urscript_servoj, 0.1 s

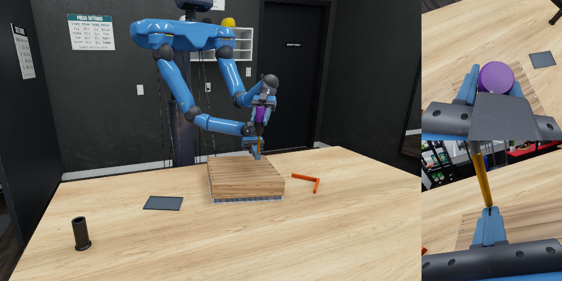R joints -31 22 63 -75 -63 -93, 679 -82 926, 81 -52 -27, -54 -84 0, 2. L joints -17 40 78 33 -79 -39, 696 -102 1088, 37 -68 -64, -88 -48 0, 41. Torso joints 704. Base. Camera 1383 -855 1317, -77 57 -30, 59 80 -1
servoj([-0.5387, 0.3906, 1.1029, -1.3084, -1.1016, -1.6155]) # right
rq_move(250) # right
servoj([-0.3047, 0.6982, 1.3624, 0.5724, -1.3823, -0.6720]) # left
rq_move(145) # left
set_torso([0.704])
set_base([0.000, 0.000, 0.0000])

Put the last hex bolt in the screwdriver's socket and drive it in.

servoj([-0.5392, 0.3900, 1.1041, -1.3090, -1.1018, -1.6156]) # right
rq_move(246) # right
servoj([-0.2950, 0.7087, 1.3391, 0.6131, -1.3940, -0.7171]) # left
rq_move(171) # left
set_base([0.000, 0.000, -0.0001])
